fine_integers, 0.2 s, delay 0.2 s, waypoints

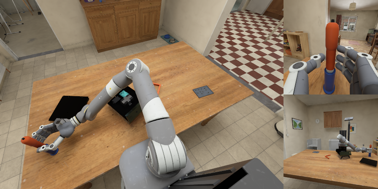R 392 530 140, -27 96 -2, 96 27 0, 34, tips 0 -30 176, 30 26 178, 0 27 178, -30 27 178. Base. Camera 8 125 782, 56 -26 -79, -42 -91 0
39186,52994,14033,-10213,-13434,-9942,3364,0,-2978,17590,3034,2647,17827,0,2716,17818,-3034,2702,17797,0,0,0

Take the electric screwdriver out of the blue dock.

39187,52993,14031,-10213,-13434,-9942,1158,0,-2478,17590,3034,1955,17829,0,2064,17818,-3034,2202,17797,27,0,-4
